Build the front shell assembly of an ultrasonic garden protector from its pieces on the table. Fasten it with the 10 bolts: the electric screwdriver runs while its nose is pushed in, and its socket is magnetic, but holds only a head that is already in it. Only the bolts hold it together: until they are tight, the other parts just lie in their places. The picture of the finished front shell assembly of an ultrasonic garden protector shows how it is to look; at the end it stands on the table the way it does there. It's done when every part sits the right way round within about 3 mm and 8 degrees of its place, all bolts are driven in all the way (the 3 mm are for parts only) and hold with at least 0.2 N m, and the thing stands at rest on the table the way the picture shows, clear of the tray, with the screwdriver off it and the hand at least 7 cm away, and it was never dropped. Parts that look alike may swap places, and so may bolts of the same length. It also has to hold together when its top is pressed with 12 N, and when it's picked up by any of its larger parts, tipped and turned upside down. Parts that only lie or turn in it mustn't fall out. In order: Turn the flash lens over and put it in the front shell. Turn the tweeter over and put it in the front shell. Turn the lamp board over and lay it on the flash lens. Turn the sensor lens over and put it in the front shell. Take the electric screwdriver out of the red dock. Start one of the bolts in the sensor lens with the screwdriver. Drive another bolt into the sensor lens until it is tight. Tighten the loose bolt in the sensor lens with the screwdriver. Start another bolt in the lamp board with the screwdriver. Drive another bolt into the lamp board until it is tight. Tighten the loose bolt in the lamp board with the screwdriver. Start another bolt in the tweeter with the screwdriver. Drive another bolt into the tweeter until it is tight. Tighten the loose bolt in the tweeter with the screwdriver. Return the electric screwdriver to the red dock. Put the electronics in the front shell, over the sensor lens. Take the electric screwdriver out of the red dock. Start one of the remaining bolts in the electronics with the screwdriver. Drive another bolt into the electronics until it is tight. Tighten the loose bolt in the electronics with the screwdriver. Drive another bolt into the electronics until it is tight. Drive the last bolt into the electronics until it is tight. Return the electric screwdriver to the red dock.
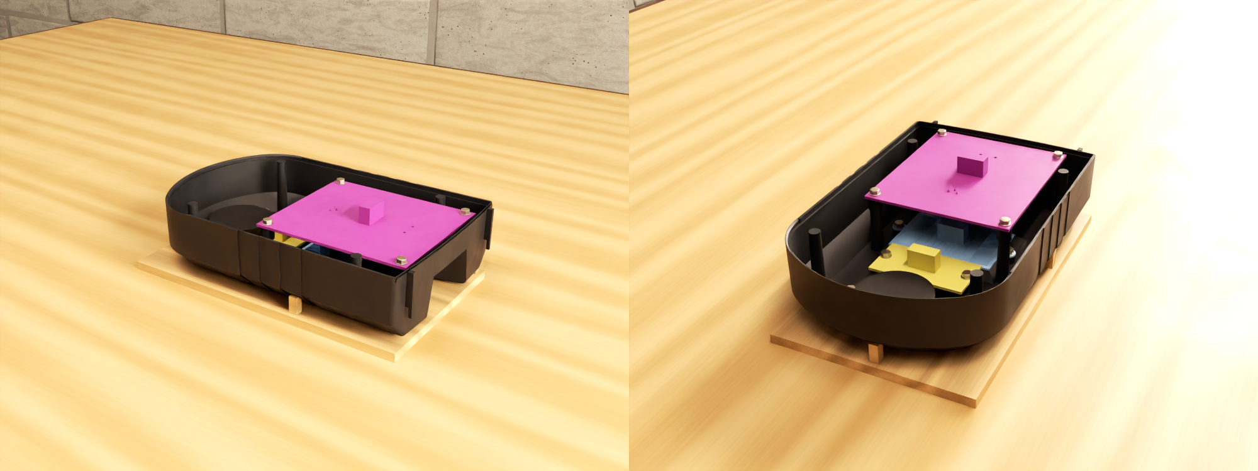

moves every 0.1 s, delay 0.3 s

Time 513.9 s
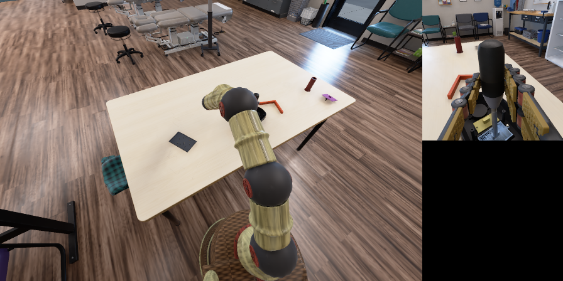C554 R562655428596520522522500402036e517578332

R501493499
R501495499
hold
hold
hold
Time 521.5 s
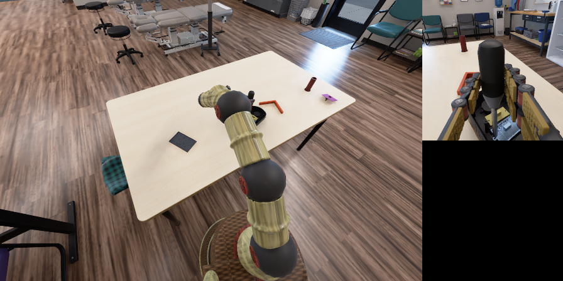C554 R556655434596520522522500402036e514583335

hold
hold
hold
hold
hold
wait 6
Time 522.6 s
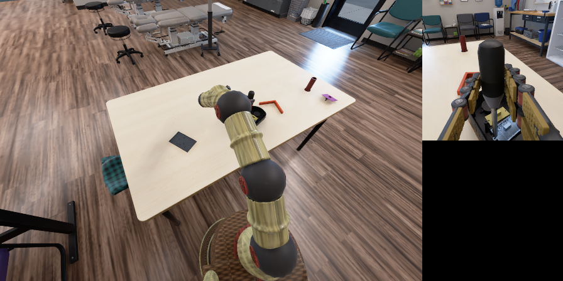C554 R556655434596520522522500402036e514583335

hold
hold
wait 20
R501497499
R501493499
R502490498
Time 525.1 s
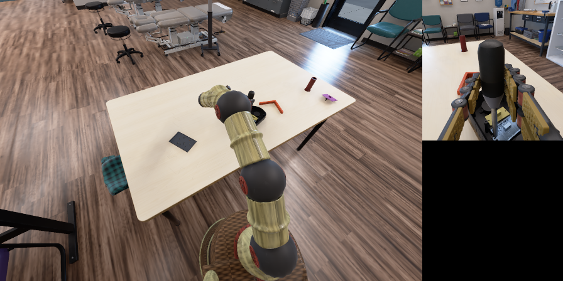C554 R556655434596520522522500402036e514583335

R504489494
R507491490
R510494486
R512496485
R510500486
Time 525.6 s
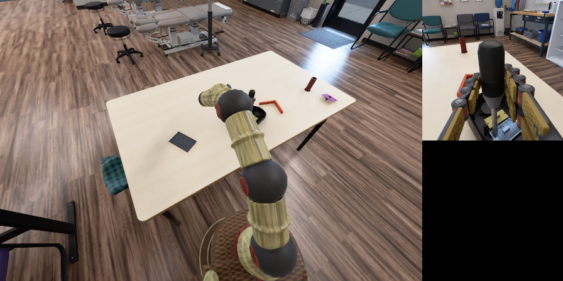C554 R557653433596520522522500403036e515581334

R506502491
R503504495
R502504499
R502502500
R502500500
